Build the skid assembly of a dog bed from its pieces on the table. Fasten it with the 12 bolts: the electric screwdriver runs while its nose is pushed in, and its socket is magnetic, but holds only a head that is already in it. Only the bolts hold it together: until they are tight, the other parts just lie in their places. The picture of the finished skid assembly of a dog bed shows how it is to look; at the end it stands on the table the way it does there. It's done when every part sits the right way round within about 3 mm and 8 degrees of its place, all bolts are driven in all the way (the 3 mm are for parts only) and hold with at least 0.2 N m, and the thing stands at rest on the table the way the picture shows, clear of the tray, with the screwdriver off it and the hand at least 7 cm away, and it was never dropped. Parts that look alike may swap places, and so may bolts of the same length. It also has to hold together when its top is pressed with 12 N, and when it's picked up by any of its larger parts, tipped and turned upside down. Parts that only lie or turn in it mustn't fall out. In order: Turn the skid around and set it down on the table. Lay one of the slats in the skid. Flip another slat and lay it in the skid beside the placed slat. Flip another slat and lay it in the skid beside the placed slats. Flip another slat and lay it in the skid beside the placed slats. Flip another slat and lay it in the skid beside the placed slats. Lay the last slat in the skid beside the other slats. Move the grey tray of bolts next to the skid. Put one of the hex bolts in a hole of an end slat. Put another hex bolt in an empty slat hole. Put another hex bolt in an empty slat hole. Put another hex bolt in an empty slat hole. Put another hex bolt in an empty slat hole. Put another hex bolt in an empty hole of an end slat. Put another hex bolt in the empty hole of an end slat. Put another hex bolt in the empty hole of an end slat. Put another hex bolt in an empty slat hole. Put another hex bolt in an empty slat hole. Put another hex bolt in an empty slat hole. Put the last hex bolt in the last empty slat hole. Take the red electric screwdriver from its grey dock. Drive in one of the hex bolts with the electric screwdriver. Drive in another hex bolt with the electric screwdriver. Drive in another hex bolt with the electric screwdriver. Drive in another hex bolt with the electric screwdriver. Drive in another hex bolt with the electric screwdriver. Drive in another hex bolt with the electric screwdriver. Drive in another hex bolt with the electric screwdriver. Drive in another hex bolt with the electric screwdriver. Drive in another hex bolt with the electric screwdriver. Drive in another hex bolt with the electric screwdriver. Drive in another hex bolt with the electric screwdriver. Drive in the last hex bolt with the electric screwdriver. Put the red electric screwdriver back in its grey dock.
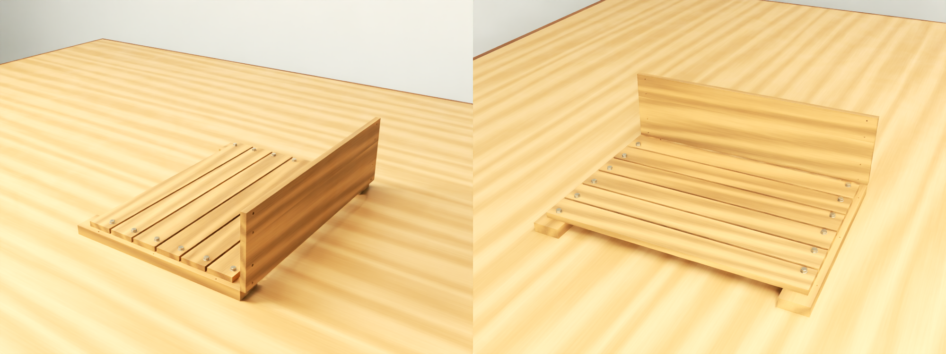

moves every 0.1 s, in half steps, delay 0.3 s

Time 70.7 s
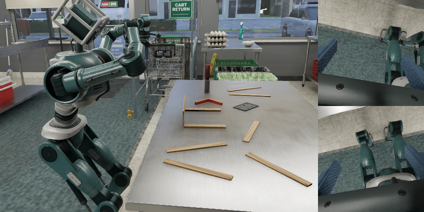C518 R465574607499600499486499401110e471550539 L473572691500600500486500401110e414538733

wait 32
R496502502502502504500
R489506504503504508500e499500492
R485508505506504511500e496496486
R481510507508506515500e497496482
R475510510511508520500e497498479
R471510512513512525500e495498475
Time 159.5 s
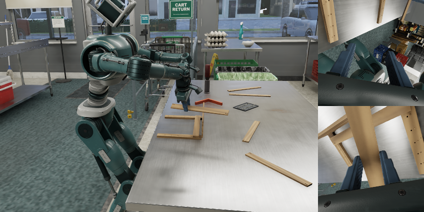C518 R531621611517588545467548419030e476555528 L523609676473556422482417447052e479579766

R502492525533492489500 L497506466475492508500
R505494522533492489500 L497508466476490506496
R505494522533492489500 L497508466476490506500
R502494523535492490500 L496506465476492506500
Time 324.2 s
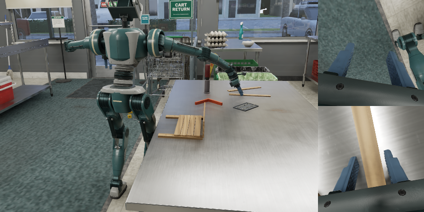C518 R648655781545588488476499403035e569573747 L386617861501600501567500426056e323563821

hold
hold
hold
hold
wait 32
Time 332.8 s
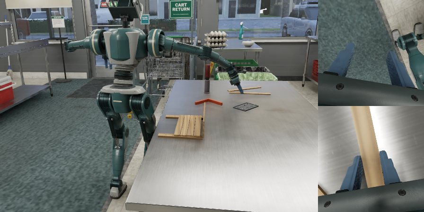C518 R648648782545588489477499403030e571568741 L386617862500600500567500426056e323563821

R445470576503488518500e500490524
R441478584503488518500
R440480588503488518500
R440482588501488520500
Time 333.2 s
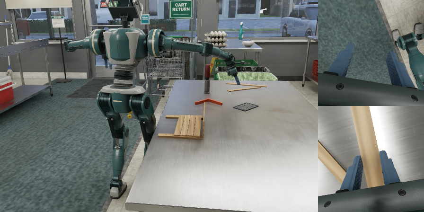C518 R639635793538592492483499402030e572564742 L386617862500600500567500426056e323563821

R441484587501488520500
R438484581501484520500
R432484573500480518500
R434482562500474516500
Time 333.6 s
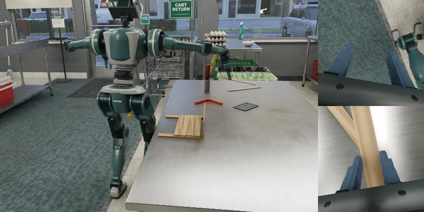C518 R626631812524597497492499400030e570565754 L386617862500600500567500426056e323563821

R440486546500468513500
R445488530499466510500e499492507
R450490518499466507500
R455492509498466506500
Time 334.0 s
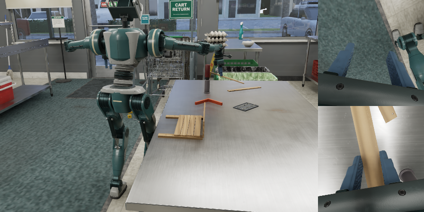C518 R612627827511599500510499401030e569565762 L386617862500600500567500426056e323563821

R461494503499464504500
R463492500499464504500
R464492496497464503500
R464494496499464502500
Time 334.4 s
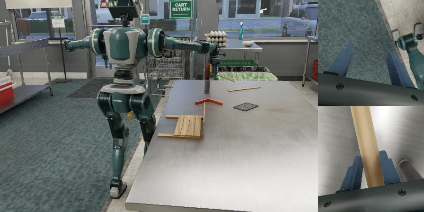C518 R601625831506600501536499407030e569564760 L386617862500600500567500426056e323562821

R467494493499466502500
R467494490499464502500
R467494490499464502500
R468494488499464502500
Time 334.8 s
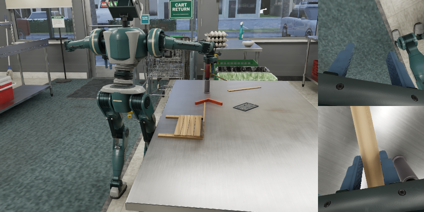C518 R593623830504600502561499421030e570563756 L386617862501600500567500426056e323562821

R469494487499464502500
R469494487499466502500
R468494488500466500500
R469496487500464500500
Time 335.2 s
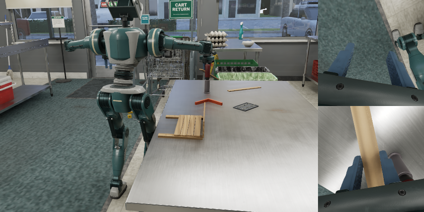C518 R586622828503600502581499441030e571563752 L386617862501600500567500426056e323562821

R471496485499464502500
R471494485499464502500
R468492485500464500500
R466494487500464500500
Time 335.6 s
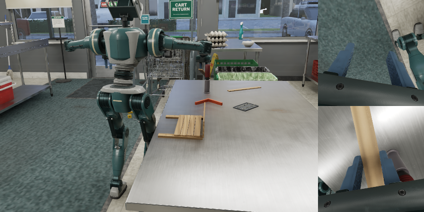C518 R579621825502600502594499465030e571562748 L386617862501600500567500426056e323562821

R469494487499464502500
R469494487499466502500e502490491
R468494488500466500500
R469494490498464499500
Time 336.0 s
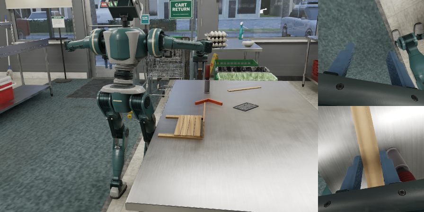C518 R572619822501600502600499492030e572561745 L386617862501600500567500426056e323562821

R471494488497464500500
R471496488500464500500
R469496487500464500500
R469496487499464502500
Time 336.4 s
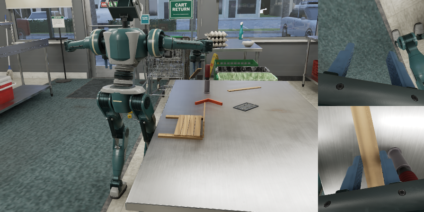C518 R565618819501600502598499520030e572560743 L386617862501600500567500426056e323563821

R469494487499464502500
R469494487500466500500
R469492487498466499500
R466492487498464499500
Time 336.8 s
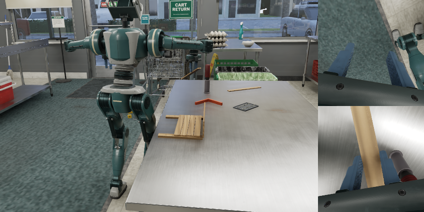C518 R558617816500600501589499546030e572559741 L386617862501600500567500426056e323563821

R466494487500464500500
R469494487500464500500
R469494487500464500500
R475496489499472502500
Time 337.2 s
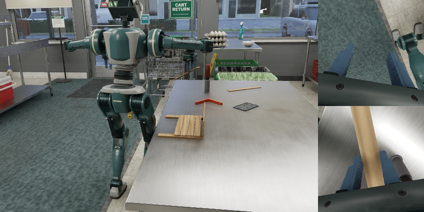C518 R550615813501600501573499569030e572559741 L386617862501600500567500426056e323563821

R487498494499486502500
hold
hold
hold
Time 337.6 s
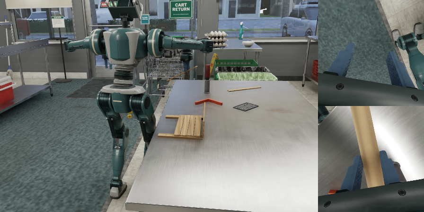C518 R545614811500600501555499584030e572559740 L386617862501600500567500426056e323563821

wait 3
B500500499
B497499492
B491496478
B485494463
B480492450
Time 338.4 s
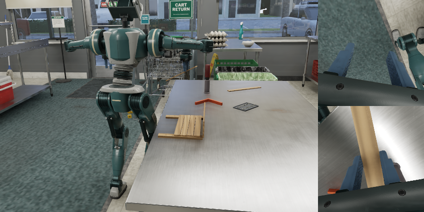C518 R545614810500600501555499584030e572559739 L386617862501600500567500426056e323563821

B476491440
B473490434
B472490432
B473490433
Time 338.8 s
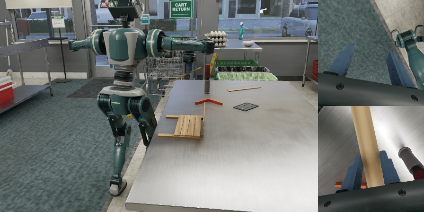C518 R552614789500600501565499576030e570559710 L402617859501600500557500418056e336563828

B475490437
B478492445
B483494457
R499500502498500499500 B489496471
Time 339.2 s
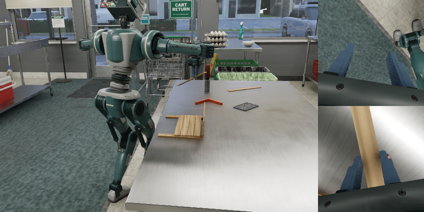C518 R558614751500600501579499561030e559559671 L425617851501600500539500408056e355563834

B495497486
B498497492
B496495484
B491490468
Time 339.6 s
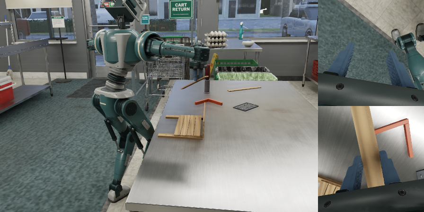C518 R558614729501600501586499551030e552559653 L438617844501600500528500404056e364563836

B486485453
B483482442
B481480435
B480478431
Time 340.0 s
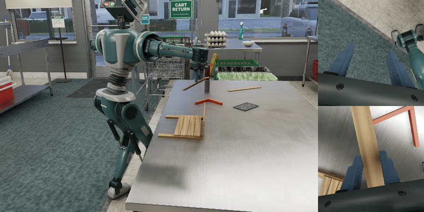C518 R559614716501600500589499545030e546559638 L447617840501600500521500402056e375563836

B479478431
B480480435
B483482442
B487485452
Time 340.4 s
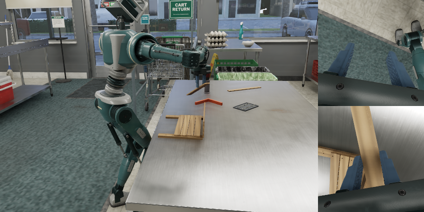C518 R556614678501600500597499526030e526559603 L471617822501600500501500400056e400563833

B490489465
B494494480
B498498491
B499496489
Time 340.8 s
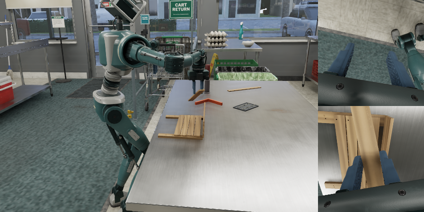C518 R547615648501600500600499510030e508559581 L488617803500600500484500401056e418563827

B498490475
B496483459
B494478447
B493474438
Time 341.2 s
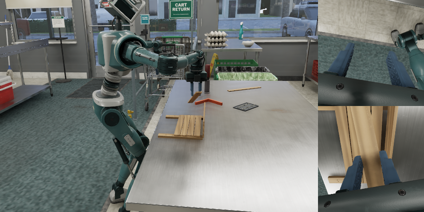C518 R544614641501600499600499505030e502559575 L493617799501600500480500402056e424563825

B492472432
B491472431
B492473433
B493476438
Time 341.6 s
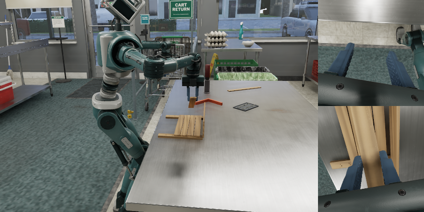C518 R534614611501600500599499488030e480559552 L510617776501600500463500407056e449563812

B494479447
B495483459
B497489472
B499495487
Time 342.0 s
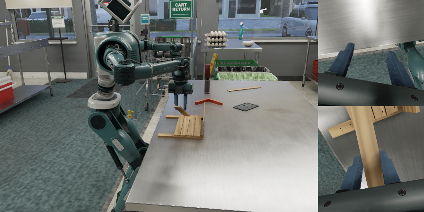C518 R516615579501600500595499468030e452559534 L526617746500600500445500416056e472563795

hold
hold
hold
hold
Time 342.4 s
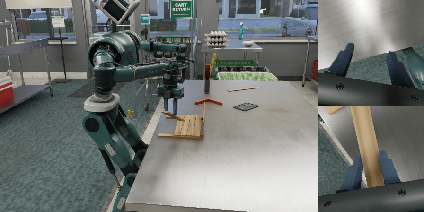C518 R508615569501600500592499462030e444559529 L529617734500600500440500420056e478563789

hold
hold
hold
hold
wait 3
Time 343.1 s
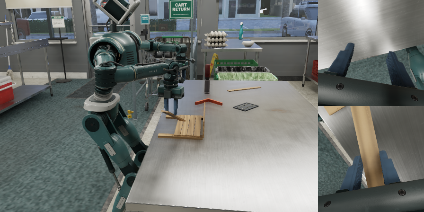C518 R508614570501600499592499462030e445559530 L529617735501600500440500420056e478563789

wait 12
R500488500 L499500492495498503500
R500466500 L497500476487492510500
R503450508502504504500 L496500465481490513503
R509448523505514512500 L496500462480490514500
R514460539508520518500 L497498463480488514497
R518478547511524520500 L499498465478488513500
